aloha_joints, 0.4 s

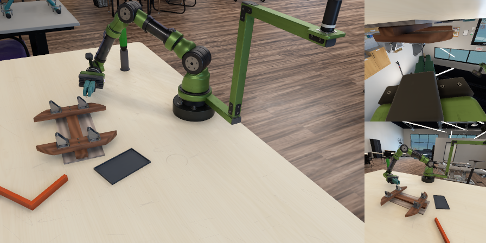R joints 54 60 3 90 20 124 -22, 374 -168 87, 43 90 -4, -90 42 -12, 6. Camera 602 977 674, -42 -74 -54, -88 47 3
[0.947, 1.039, 0.045, 1.578, 0.351, 2.169, -0.388, 0.06]

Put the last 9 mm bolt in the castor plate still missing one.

[0.931, 1.079, 0.038, 1.555, 0.372, 2.146, -0.386, 0.00]
